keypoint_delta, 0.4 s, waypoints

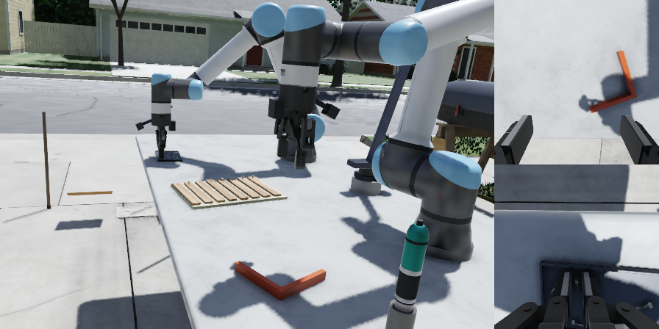R -305 413 1606, 3 100 -8, -31 8 95, 11. L 107 213 860, 0 100 0, 31 0 -95, 85. Camera 443, 2 26 96, 100 -7 0

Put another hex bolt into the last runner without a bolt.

R500502500 L500500500501500496499500504
